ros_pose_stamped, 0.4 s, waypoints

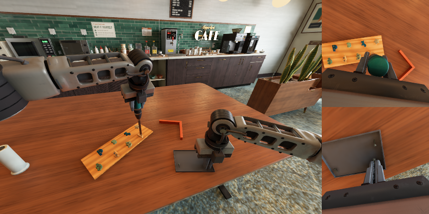R 353 -239 15, 0 0 -100, -15 -99 0, 2. L 560 10 183, 39 14 -91, 34 -94 1, 32. Base. Head -10 31. Camera 129 -16 428, 85 -15 -51, -18 -98 0
right_pose: {position: {x: 0.3525, y: -0.2386, z: 0.0150}, orientation: {x: -0.997, y: 0.074, z: 0.002, w: 0.001}}
right_gripper: {position: 0.0025}
left_pose: {position: {x: 0.5600, y: 0.0103, z: 0.1827}, orientation: {x: -0.963, y: -0.171, z: -0.208, w: 0.034}}
left_gripper: {position: 0.0323}
base: {forward: 0.0000, left: 0.0000, turn_left: 0.000}
head: {pan: -0.181, tilt: 0.533}

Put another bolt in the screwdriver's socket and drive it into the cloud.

right_pose: {position: {x: 0.3522, y: -0.2375, z: 0.0235}, orientation: {x: -0.997, y: 0.075, z: 0.002, w: 0.000}}
right_gripper: {position: 0.0054}
left_pose: {position: {x: 0.5598, y: 0.0101, z: 0.1841}, orientation: {x: -0.962, y: -0.171, z: -0.208, w: 0.034}}
left_gripper: {position: 0.0225}
base: {forward: 0.0001, left: 0.0001, turn_left: 0.000}
